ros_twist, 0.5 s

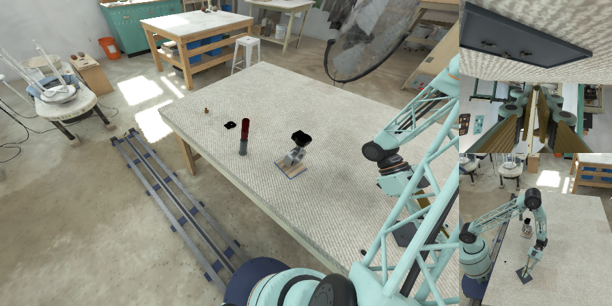R 344 -461 67, -76 -54 -36, 57 -82 4, 8. Base. Head 12 50. Camera 55 226 675, 63 13 -77, 21 -98 0

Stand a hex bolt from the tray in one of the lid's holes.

twist: {linear: {x: 0.060, y: 0.148, z: 0.095}, angular: {x: -0.26, y: -0.47, z: -0.14}}
gripper: {position: 0.006}
cmd_vel: {linear: {x: 0.000, y: 0.000}, angular: {z: 0.000}}
head: {pan: 0.00, tilt: 0.00}
